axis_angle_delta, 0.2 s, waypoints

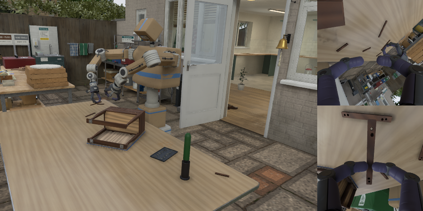R 401 -231 99, 1 44 -90, -86 -45 -23, 6, tips 0 -12 129, 0 11 130. L 404 36 208, 0 -71 -71, 67 -53 53, 21, tips 0 19 130, 0 -18 130. Base. Camera 1138 1615 654, -57 -77 -28, -81 59 4

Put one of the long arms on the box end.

right position: -0.3 2.8 0.9; rotation: 0.33 -0.45 0.83 10.2; gripper: 0.0; thumb: 0.0 0.4 -0.2; index: 0.0 -0.7 -0.3
left position: 0.2 -1.4 -0.6; rotation: -0.02 -0.70 -0.71 7.7; gripper: 2.1; thumb: 0.0 0.0 0.0; index: 0.0 -0.1 0.0
